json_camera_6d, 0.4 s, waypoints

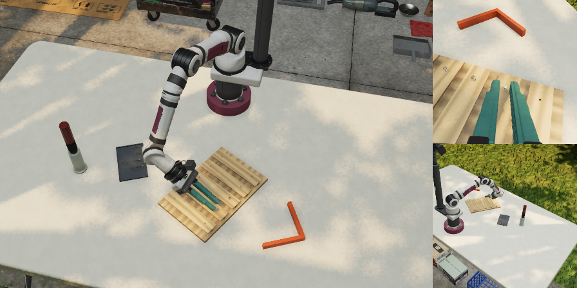R -10 184 1383, 72 64 26, -45 72 -53, 14. Camera 1241, 1 -63 -77
{"arm": {"position": [-0.010, 0.184, 1.383], "rotation": [0.524, -0.267, -0.809, -0.450, 0.720, -0.529], "gripper": 0.014}}

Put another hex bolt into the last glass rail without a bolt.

{"arm": {"position": [-0.100, 0.128, 1.406], "rotation": [0.858, -0.132, -0.497, -0.275, 0.698, -0.661], "gripper": 0.014}}
